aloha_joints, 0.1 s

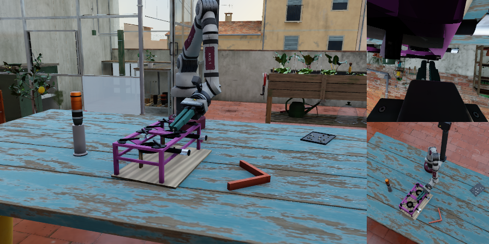R joints -31 43 129 -147 73 -27, 464 80 123, 87 -30 -38, 33 94 1, 6. Camera 1343 339 364, -94 -25 -24, -26 97 1
[-0.548, 0.746, 2.254, -2.566, 1.281, -0.472, 0.08]

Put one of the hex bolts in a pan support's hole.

[-0.548, 0.751, 2.253, -2.570, 1.284, -0.469, 0.00]
